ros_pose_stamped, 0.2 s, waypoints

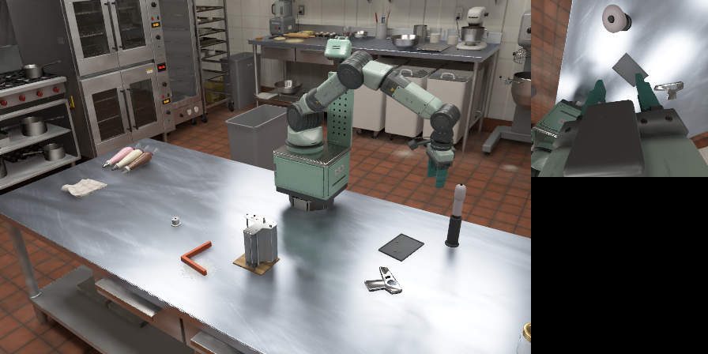R 79 529 269, -13 -5 -99, 75 65 -13, 55. Camera 1507 891 947, -72 -54 -43, -59 81 -4
pose: {position: {x: 0.0791, y: 0.5287, z: 0.2692}, orientation: {x: -0.416, y: -0.907, z: 0.051, w: 0.049}}
gripper: {position: 0.0554}

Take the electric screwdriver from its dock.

pose: {position: {x: 0.0511, y: 0.5610, z: 0.2737}, orientation: {x: -0.403, y: -0.915, z: 0.021, w: 0.017}}
